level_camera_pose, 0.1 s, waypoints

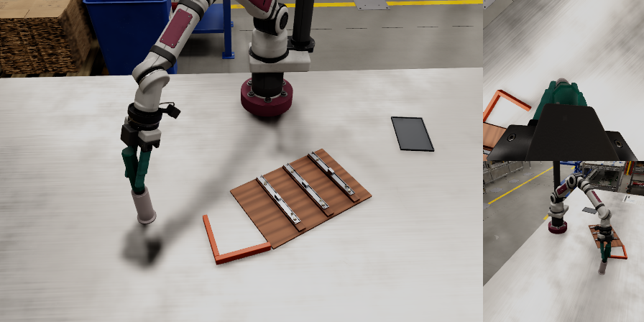R -243 680 609, -27 93 -25, -69 -1 73, 30. Camera 1591, 0 72 70, 100 0 0
R439670402473593475431499573030

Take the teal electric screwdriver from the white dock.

R439670402473593475431499573000
